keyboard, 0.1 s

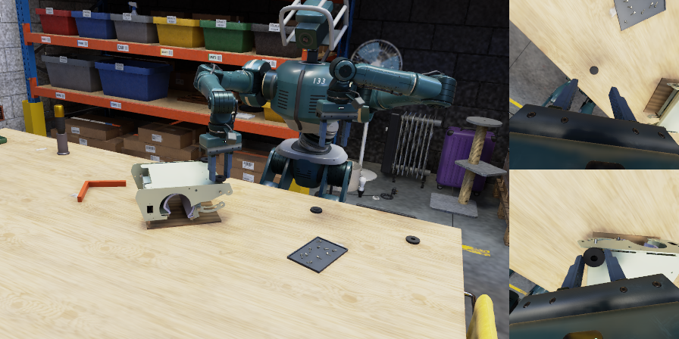R -74 435 1118, 0 100 0, -81 1 -59, 38. L 248 337 1178, 0 100 0, -97 0 -24, 58. Base. Camera 579, 2 35 94, 100 -6 0

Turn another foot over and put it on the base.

R> f1 x10
